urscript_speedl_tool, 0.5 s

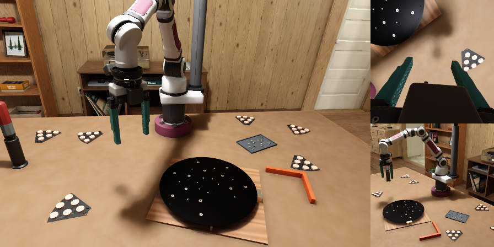R -124 305 523, 0 100 1, -77 1 -64, 70. Camera 520, 2 46 89, 100 -4 0

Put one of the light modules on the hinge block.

speedl(in_tool([-0.071, 0.153, 0.157, -0.01, 0.01, -0.79]), a=5)
rq_move(41)
